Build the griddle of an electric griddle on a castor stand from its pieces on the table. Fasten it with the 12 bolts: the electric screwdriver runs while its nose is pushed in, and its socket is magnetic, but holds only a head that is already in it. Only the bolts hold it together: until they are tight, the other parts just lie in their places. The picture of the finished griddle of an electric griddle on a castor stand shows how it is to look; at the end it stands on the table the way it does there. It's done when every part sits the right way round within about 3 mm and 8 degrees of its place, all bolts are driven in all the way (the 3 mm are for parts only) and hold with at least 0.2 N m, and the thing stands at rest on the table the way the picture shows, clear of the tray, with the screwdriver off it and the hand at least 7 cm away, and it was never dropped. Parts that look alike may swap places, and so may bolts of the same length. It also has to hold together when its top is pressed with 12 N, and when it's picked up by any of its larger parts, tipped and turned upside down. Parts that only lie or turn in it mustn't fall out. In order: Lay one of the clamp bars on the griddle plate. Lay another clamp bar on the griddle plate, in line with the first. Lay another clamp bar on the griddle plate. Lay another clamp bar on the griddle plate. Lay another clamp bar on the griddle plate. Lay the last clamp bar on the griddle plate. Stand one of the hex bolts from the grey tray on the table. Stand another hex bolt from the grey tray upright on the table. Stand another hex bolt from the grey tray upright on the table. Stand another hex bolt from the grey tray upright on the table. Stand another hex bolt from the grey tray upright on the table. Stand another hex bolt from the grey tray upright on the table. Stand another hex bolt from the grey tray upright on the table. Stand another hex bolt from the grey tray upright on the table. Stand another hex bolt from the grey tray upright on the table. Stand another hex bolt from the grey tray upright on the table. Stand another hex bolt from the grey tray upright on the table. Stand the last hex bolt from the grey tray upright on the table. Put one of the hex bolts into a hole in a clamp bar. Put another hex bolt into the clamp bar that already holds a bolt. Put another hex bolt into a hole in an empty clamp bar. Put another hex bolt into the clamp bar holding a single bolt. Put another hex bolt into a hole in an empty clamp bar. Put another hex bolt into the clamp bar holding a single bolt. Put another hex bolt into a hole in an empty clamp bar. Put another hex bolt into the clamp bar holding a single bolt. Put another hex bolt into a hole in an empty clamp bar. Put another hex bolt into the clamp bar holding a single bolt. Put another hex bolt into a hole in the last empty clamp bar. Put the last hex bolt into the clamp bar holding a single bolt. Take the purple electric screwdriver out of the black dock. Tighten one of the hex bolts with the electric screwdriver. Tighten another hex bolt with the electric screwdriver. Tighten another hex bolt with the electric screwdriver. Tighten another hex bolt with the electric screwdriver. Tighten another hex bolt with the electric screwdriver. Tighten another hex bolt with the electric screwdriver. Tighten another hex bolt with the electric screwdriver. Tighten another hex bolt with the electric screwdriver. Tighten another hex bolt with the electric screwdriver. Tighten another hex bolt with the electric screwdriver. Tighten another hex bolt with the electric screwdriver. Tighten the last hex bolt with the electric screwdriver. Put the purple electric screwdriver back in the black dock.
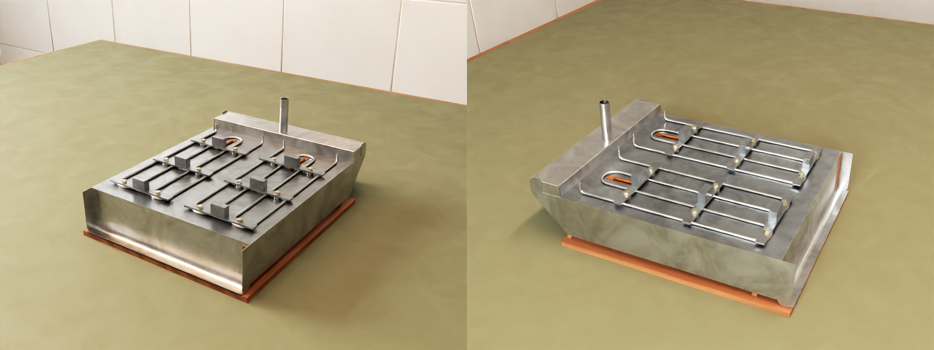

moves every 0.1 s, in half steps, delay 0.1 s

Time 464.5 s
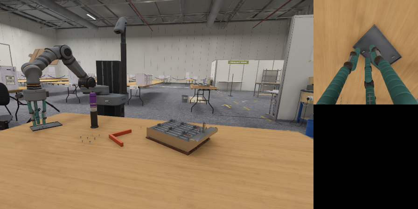C511 R329574460501600500428500569030e344468507

hold
hold
hold
R500502500
R500506500503496500500
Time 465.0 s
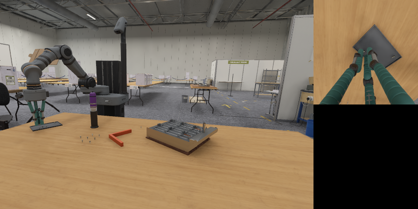C511 R329574460501600500428500569014e344468507

R501512498507492498500
R500514497510492497500e485522484
R500514500507494498500
R499514502e485514496
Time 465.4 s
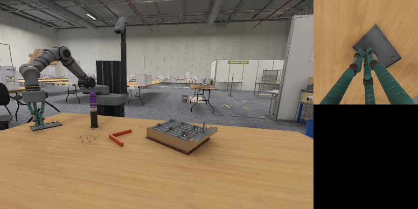C511 R329576460502600506425498566014e342472504

R500512500500498500500
R500510500
R500508500
hold
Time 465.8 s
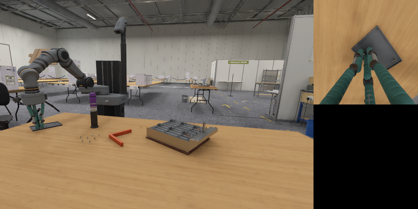C511 R329579460502600506424497565014e341474504

hold
hold
hold
hold
